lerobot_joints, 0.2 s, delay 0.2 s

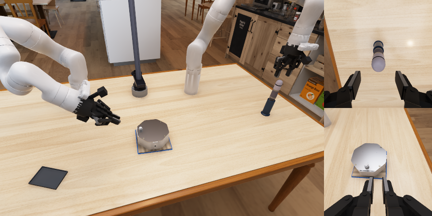R joints -50 44 -58 113 -19 42 104, 446 -180 958, 0 76 -65, 100 -2 -2, 15. L joints -46 22 0 88 0 69 47, 382 654 1016, 0 0 -100, -4 -100 0, 60. Camera 1028 -170 1438, -76 24 -61, 28 96 2
{"right_j1.pos": -49.8, "right_j2.pos": 44.4, "right_j3.pos": -57.8, "right_j4.pos": 112.8, "right_j5.pos": -19.4, "right_j6.pos": 42.2, "right_j7.pos": 103.7, "right_grip.pos": 18, "left_j1.pos": -45.7, "left_j2.pos": 22.5, "left_j3.pos": -0.4, "left_j4.pos": 88.0, "left_j5.pos": 0.0, "left_j6.pos": 69.4, "left_j7.pos": 47.4, "left_grip.pos": 70}

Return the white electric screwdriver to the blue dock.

{"done": true}
